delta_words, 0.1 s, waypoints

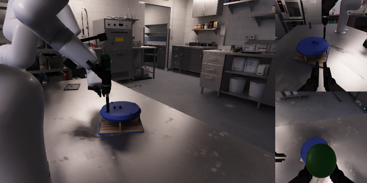R -122 117 576, 66 70 27, 38 1 -93, 33. L -175 248 776, 38 31 -87, -92 0 -40, 10. Camera 343, 0 30 95, 100 -1 0

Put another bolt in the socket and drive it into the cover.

R left 1 down 1 away 1 tipaway 0 close 33 L tipaway 0
